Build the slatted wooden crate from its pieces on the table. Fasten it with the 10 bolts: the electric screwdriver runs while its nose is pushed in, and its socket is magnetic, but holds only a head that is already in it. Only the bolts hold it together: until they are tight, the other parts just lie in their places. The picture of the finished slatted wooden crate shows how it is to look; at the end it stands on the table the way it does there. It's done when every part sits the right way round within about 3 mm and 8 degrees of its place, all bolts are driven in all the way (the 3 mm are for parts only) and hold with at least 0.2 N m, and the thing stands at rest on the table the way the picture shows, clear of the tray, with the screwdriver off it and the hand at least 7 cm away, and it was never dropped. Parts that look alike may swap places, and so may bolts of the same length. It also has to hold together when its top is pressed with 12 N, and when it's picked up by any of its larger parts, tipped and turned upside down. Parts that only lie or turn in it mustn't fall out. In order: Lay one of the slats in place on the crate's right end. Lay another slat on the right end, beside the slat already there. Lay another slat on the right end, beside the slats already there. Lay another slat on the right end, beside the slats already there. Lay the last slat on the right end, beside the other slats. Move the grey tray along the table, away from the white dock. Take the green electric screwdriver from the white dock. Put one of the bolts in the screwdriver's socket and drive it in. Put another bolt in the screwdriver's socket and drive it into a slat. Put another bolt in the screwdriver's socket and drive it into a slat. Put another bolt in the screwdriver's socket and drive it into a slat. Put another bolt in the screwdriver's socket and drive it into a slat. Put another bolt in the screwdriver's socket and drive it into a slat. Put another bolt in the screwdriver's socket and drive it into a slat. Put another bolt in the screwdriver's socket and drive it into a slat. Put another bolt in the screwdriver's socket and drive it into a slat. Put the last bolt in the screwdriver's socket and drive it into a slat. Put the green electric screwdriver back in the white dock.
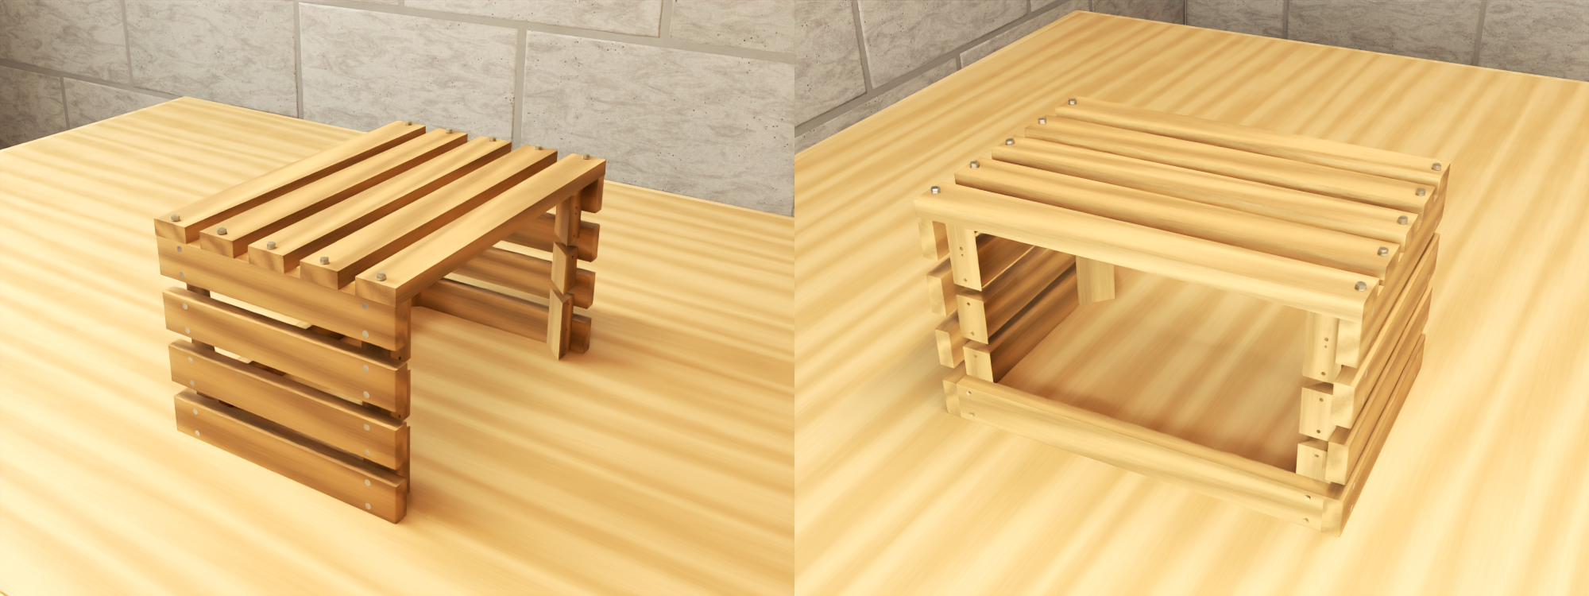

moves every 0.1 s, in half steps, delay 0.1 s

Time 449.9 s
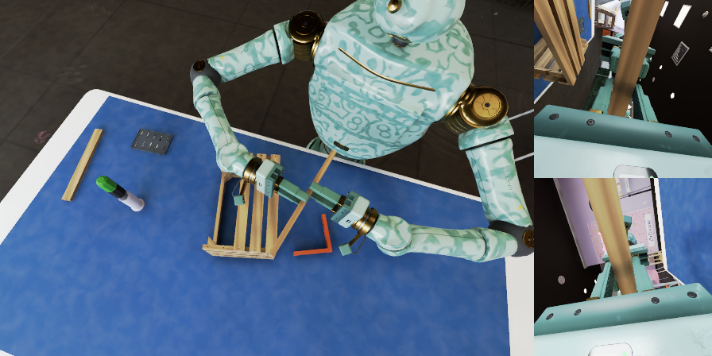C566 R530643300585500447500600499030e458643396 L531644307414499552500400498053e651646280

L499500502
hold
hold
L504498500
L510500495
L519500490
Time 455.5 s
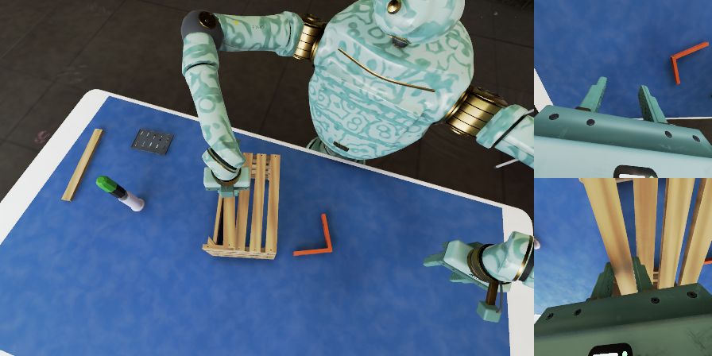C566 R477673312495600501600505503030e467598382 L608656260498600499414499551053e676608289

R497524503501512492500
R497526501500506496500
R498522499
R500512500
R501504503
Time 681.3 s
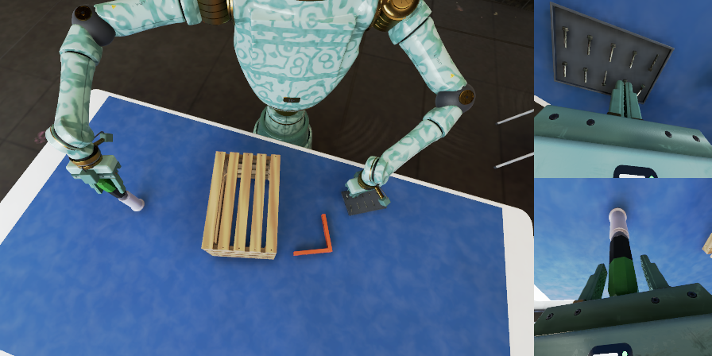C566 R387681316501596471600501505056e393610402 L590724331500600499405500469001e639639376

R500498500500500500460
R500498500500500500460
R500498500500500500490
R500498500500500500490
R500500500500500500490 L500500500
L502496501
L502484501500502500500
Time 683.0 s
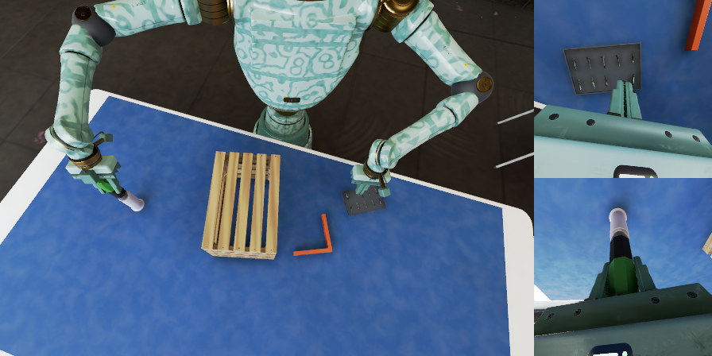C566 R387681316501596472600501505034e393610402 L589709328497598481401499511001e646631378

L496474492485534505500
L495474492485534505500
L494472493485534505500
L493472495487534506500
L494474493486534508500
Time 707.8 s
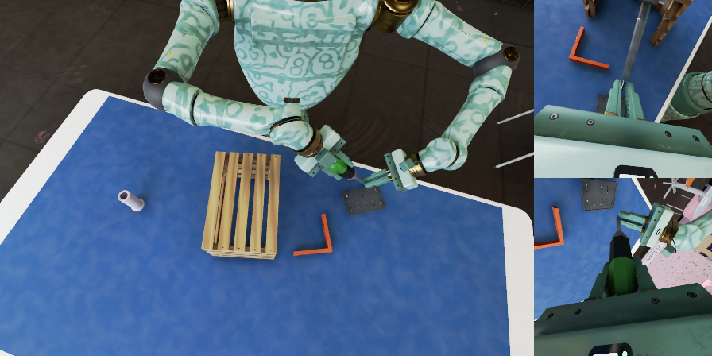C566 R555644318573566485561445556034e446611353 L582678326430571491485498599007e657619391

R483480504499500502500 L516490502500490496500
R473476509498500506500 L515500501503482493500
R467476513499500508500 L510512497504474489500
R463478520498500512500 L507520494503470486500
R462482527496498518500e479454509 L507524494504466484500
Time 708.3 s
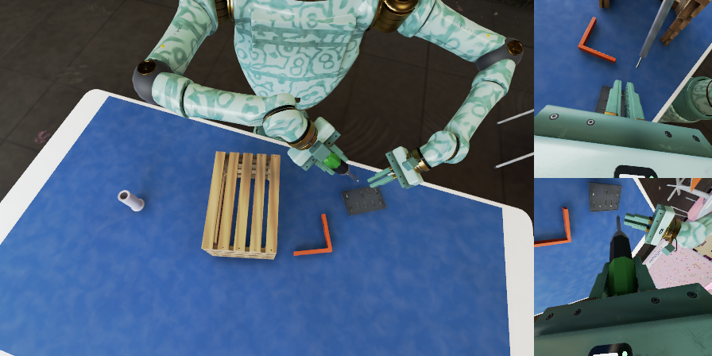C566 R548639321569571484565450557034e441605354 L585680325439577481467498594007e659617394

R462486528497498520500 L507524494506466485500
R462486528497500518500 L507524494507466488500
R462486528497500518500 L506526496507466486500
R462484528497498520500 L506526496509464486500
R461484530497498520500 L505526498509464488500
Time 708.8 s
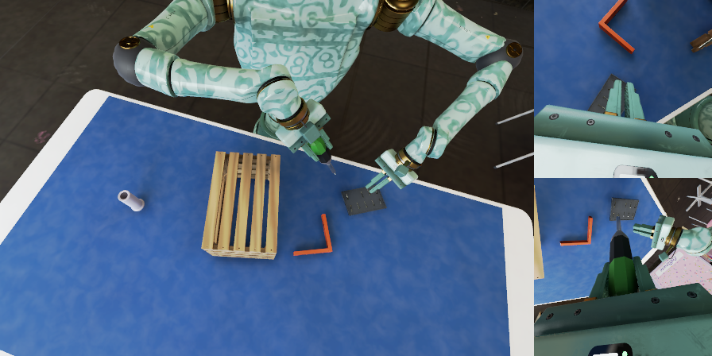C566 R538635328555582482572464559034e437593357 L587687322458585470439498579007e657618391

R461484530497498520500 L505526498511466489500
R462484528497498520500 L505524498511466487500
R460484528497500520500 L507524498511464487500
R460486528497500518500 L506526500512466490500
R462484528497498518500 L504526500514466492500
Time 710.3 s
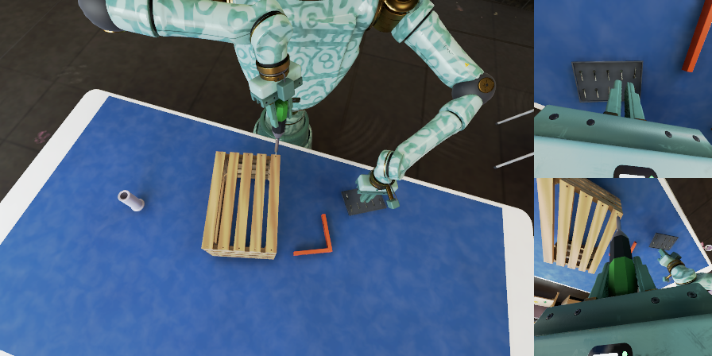C566 R514629345517596477578501562034e432571367 L592709321499599489400499494007e642629373

L501524503513470500500
L501528503512474502500
L499532502508480501500
L500532500506486500500
L500526500
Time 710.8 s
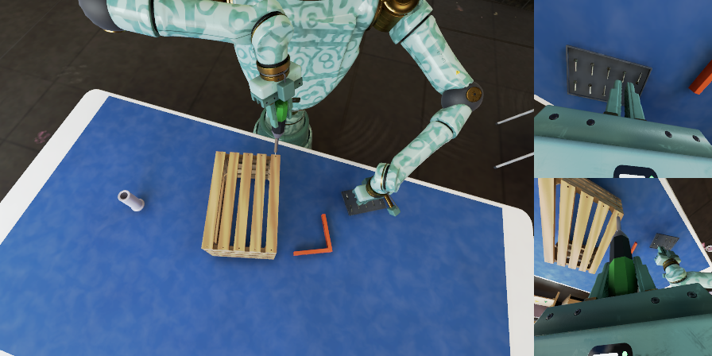C566 R514629345517596477578501562034e432571367 L592717321500600499404500473007e638633371

L500518500
L499510502
hold
hold
hold
hold
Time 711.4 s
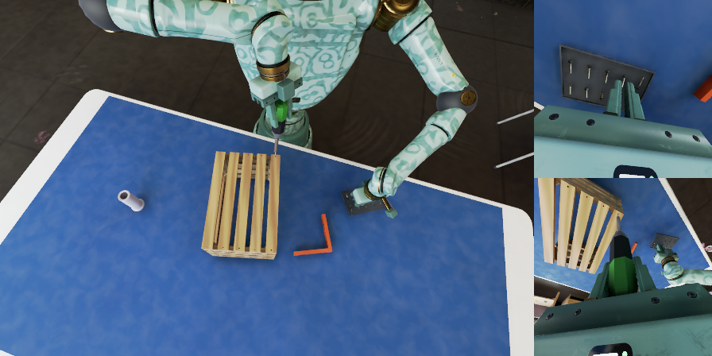C566 R514629345517596477578501562034e432571367 L592720321500600499404500472007e636635371

hold
L500500500
hold
hold
hold
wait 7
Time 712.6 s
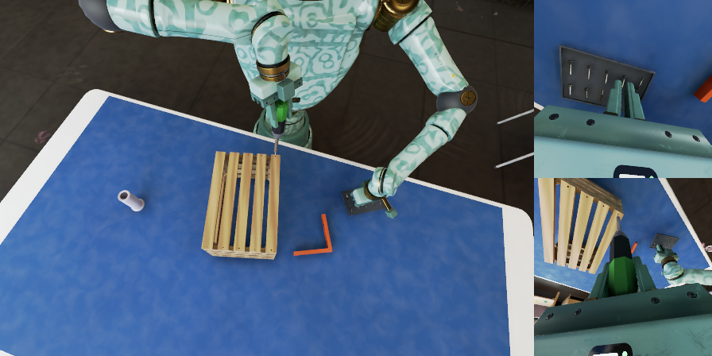C566 R514629345517596477578501562034e432571367 L592721321500600499404500472007e636635371

hold
hold
hold
hold
hold
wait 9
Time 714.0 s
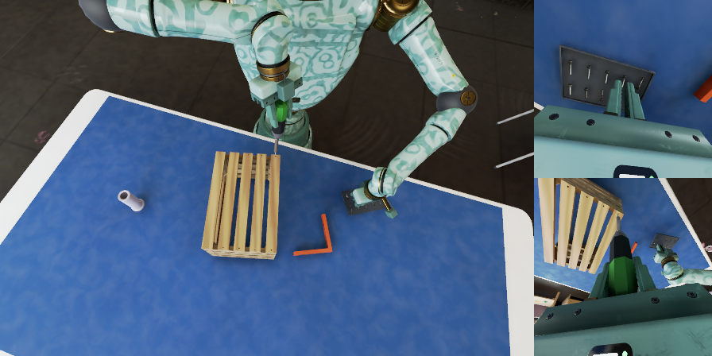C566 R514629345517596477578501562034e432571367 L592721321500600499404500472007e636635371

hold
hold
hold
hold
hold
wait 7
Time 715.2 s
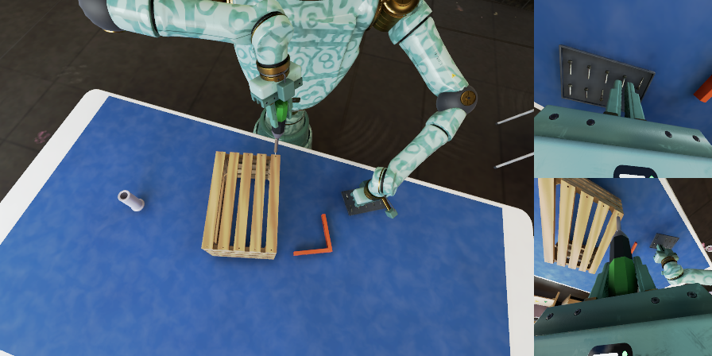C566 R514629345517596477578501562034e432571367 L592721321500600499404500472007e636635371

hold
hold
hold
hold
hold
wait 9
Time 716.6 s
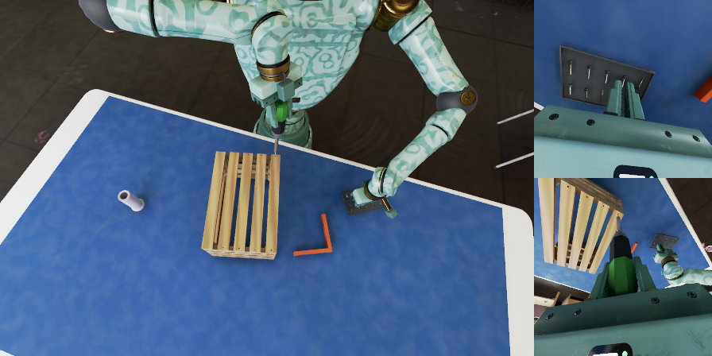C566 R514629345517596477578501562034e432571367 L592721321500600499404500472007e636635371

hold
hold
hold
hold
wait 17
R501498503
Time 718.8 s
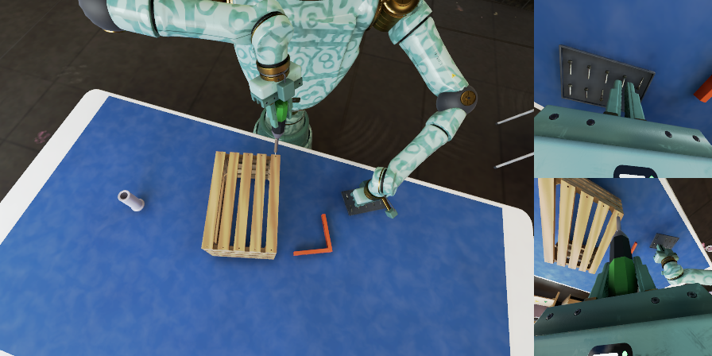C566 R514629345517596477578501562034e432571367 L592721321500600499404500472007e636635371

R503504503
R504508501
R502508501
R499508502
R499508504
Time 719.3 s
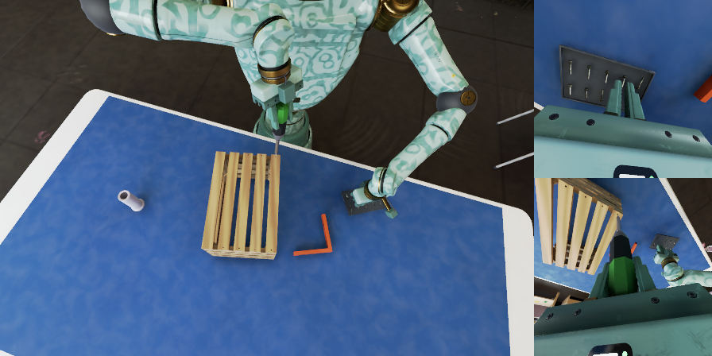C566 R514632345517596477578502562034e433572366 L592721321500600499404500472007e636635371

R499506502
R499502502
hold
hold
hold
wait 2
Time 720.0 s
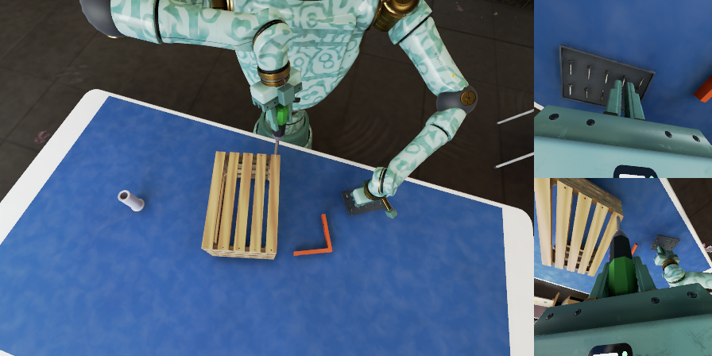C566 R514633346517596477578501562034e433573365 L592721321500600499404500472007e636635371

hold
hold
hold
hold
hold
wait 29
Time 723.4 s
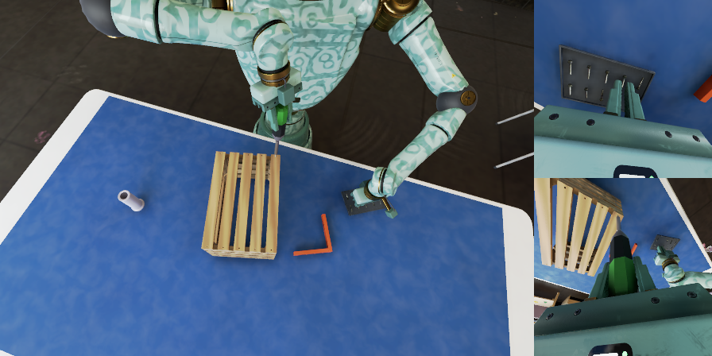C566 R514633346517596477578501562034e433573365 L592721321500600499404500472007e636635371

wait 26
R500500500 L499502502499498502500
R500502500 L499508502
R499504502 L500512500
R499506502 L500512500
R499508502 L499510502
R499508502 L499510502
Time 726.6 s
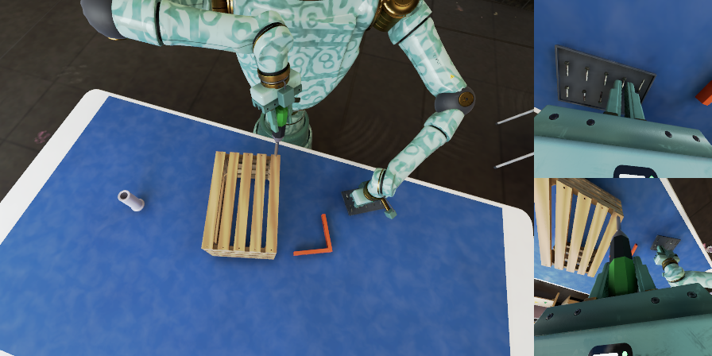C566 R514635345517596477578501562034e433574365 L592723321499600499404499471007e635637371

R499506502 L499508502
R499504502 L500504500500500500493
R499508502
R500510500
hold
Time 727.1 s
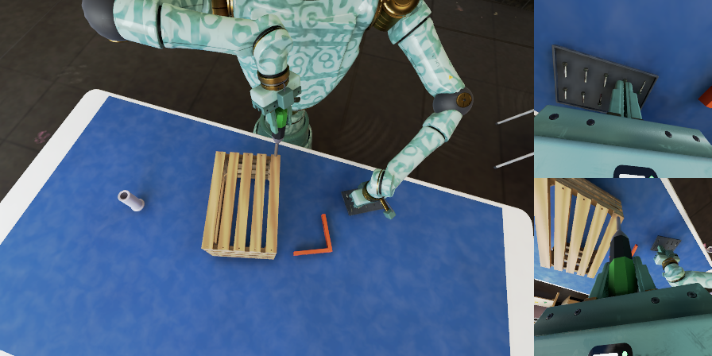C566 R514637346517596477578502562034e433575364 L592724321499600499404499471001e635637371

hold
hold
R500506500
L500496500
L499490502
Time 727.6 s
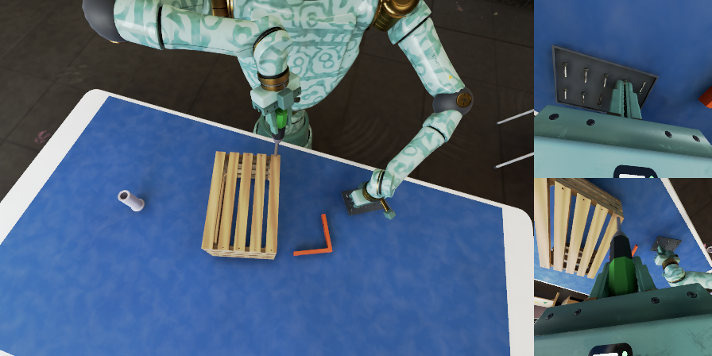C566 R514637346517596477578502562034e433575364 L592724321499600499404499471001e635637371

L500478500498502499500
L500468500498504499500
R500506500 L500464500496512500500
L498468499492522499500
L498472499488528498500
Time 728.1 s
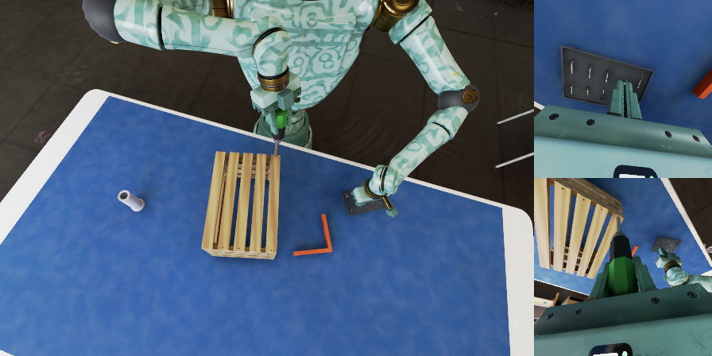C566 R514637345517596477578501562034e433575364 L592718321499600497403499475001e638634372

L496472499484532498500
L496474500484534498500
R499506502 L496474500485534499500
L496474499485534501500
R500506500 L494474498486536503500
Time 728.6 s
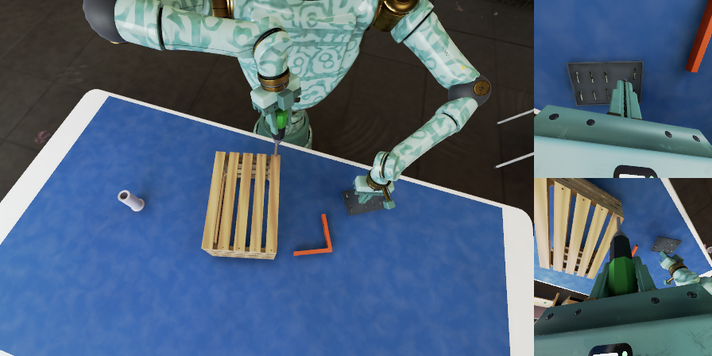C566 R514637346517596477578502562034e433575364 L591710321498598483400499508001e644629375

L494474500486536503500
L494474500485534505500
L494474500485534505500
L494474500485534507500
L493472502486534508500
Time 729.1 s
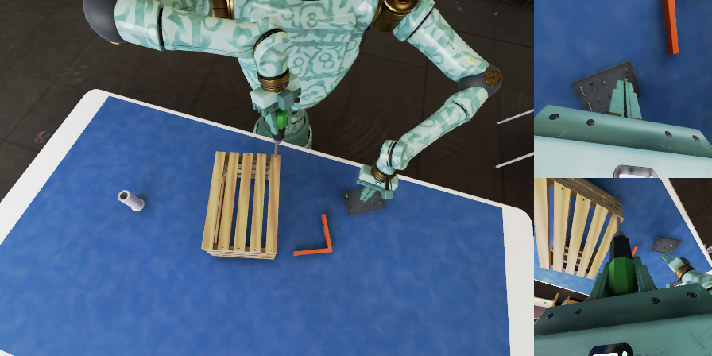C566 R514637346516596477578502562034e433575364 L588703321486595472408499540001e650625381

R500506500 L493472502486534508500
L491472501486534510500e518480520
L491472501488534510500
L490472503489534511500
L490472503489534511500
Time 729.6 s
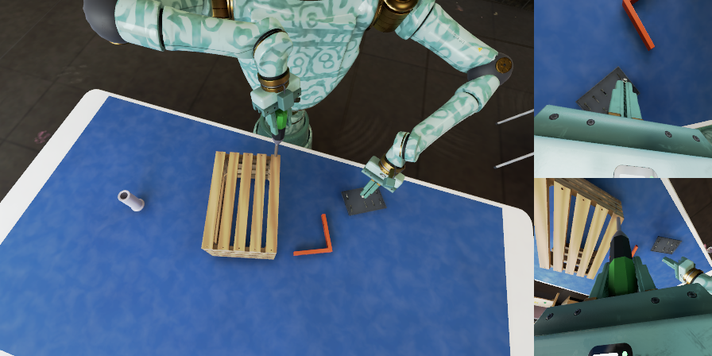C566 R514638345516596477578502562034e433576364 L586696321471590467424499565001e654622385

R500506500 L492474504489534513500
L492474505491534514500
L492472505493534514500
L492472505493534514500
R499506502 L492472505493536514500
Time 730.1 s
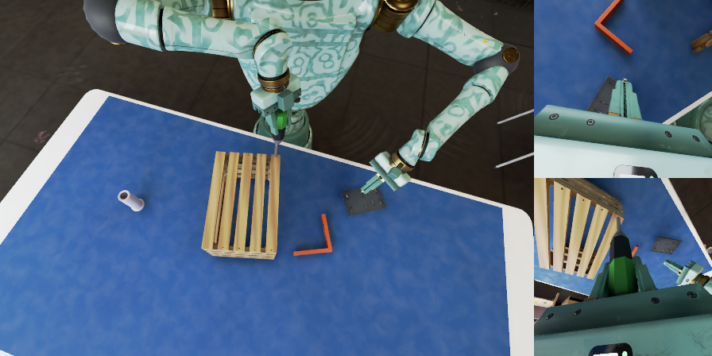C566 R514638345516596477578502562034e433576364 L583688323449581473451498587001e657619391

L491472507494536515500
L492472510495534513500
L493474508497532514500
R500506500 L493480506498526512500
L494486504497518507500
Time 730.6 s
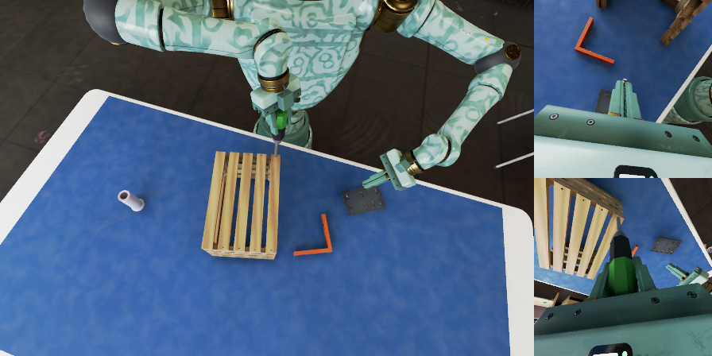C566 R514638346516596477578502562034e433576364 L581680325433573488480498598001e657619390

hold
L500496500499502502500
L500498500
R500506500
hold
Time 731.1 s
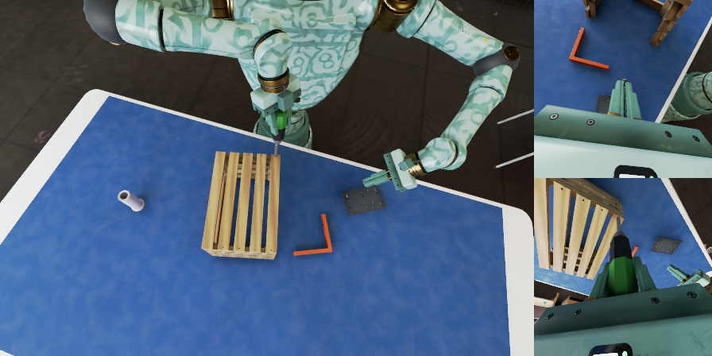C566 R514638346516596477578502562034e433576364 L581679326430571491485498599001e657619390

hold
R500506500
hold
hold
R500506500 L500500500
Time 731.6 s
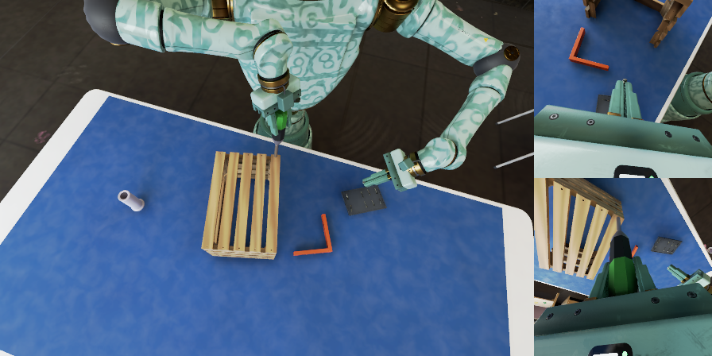C566 R514638346516596477578502562034e433576364 L581679326430571491485498599001e657619390

hold
hold
hold
hold
hold
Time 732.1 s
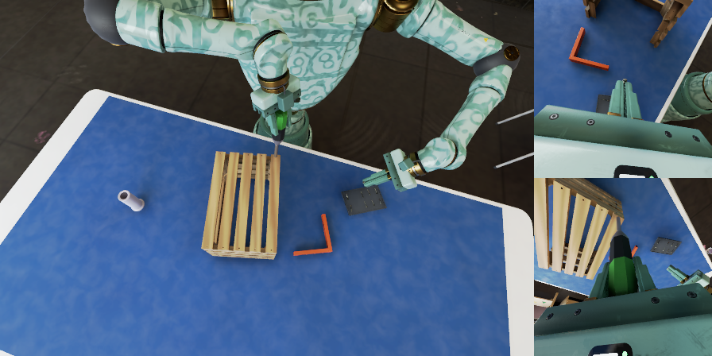C566 R514638345517596477578502563034e433576364 L581679326430571491485498599001e657619390

R500504500500500500500
hold
R500500500
R500494500
R500486500
R499474502
